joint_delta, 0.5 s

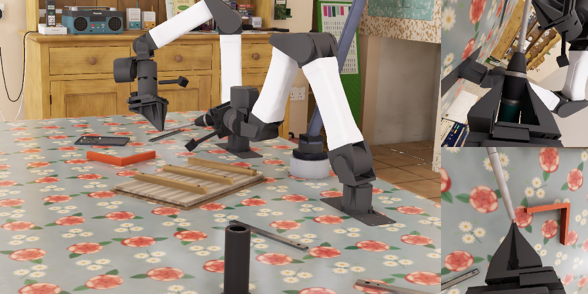R joints -29 3 118 65 67 23, 286 -331 76, 11 38 -92, 78 54 32, 1. L joints 71 27 131 -68 59 -70, 183 -216 114, -21 -98 -1, 34 -8 94, 34. Camera 938 1542 473, -40 -89 -22, -92 40 2

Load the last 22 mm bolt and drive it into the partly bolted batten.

R468487531468438465499 L500500500500506499490
